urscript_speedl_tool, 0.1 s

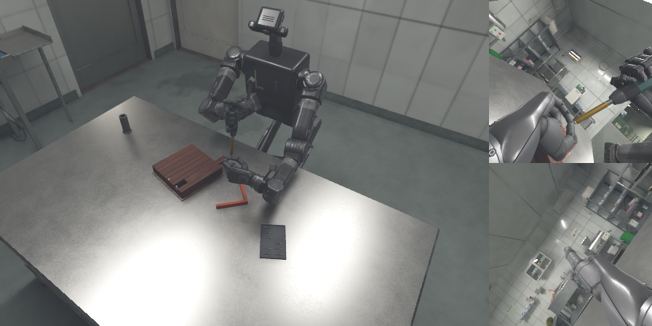R -12 671 952, 28 -19 -94, -96 -15 -26, 0, tips 65 95 80, 22 50 75, 5 47 74, -12 45 74, -30 49 75. L -53 869 973, -38 -4 92, 90 22 38, 0, tips 17 -39 106, 19 -52 108, 6 -45 64, -10 -43 57, -21 -41 52. Base. Camera 1059, 0 68 73, 100 -1 0

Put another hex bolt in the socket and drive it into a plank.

speedl(in_tool([0.000, 0.000, 0.000, 0.00, 0.00, 0.00]), a=5) # right
rq_move(255) # right
set_thumb([0.000, 0.000, 0.000]) # right
set_index([0.000, 0.000, 0.000]) # right
set_middle([0.000, 0.000, 0.000]) # right
set_ring([0.000, 0.000, 0.000]) # right
set_little([0.000, 0.000, 0.000]) # right
speedl(in_tool([0.016, -0.001, 0.004, 0.00, 0.00, 0.00]), a=5) # left
rq_move(255) # left
set_thumb([0.000, 0.000, 0.000]) # left
set_index([0.000, 0.000, 0.000]) # left
set_middle([0.000, 0.000, 0.000]) # left
set_ring([0.000, 0.000, 0.000]) # left
set_little([0.000, 0.000, 0.000]) # left
set_base([0.000, 0.000, 0.00])
